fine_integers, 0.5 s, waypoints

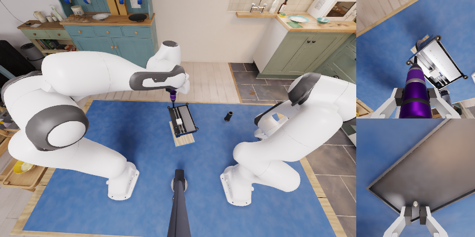R 330 -641 17, 0 0 -100, -22 -98 0, 12. L 469 57 353, 2 0 -100, -42 -91 -1, 37. Camera -89 3 901, 55 2 -83, 4 -100 0
32987,-64053,1739,31217,-3505,10,1200,46920,5655,35336,-30631,6732,-234,3660

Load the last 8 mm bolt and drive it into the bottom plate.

32984,-64043,1608,31215,-3507,11,1200,46821,5657,35497,-30673,6741,-191,0
